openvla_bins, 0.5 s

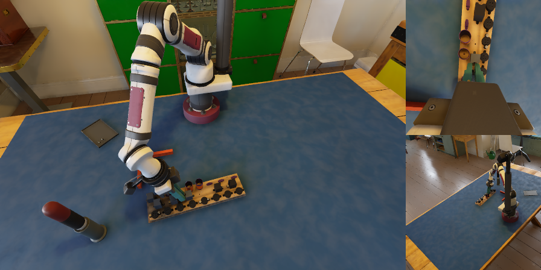R -68 190 590, 32 61 73, 27 68 -68, 6. Camera 614, -3 -64 -77

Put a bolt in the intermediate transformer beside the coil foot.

128 130 130 128 128 128 2
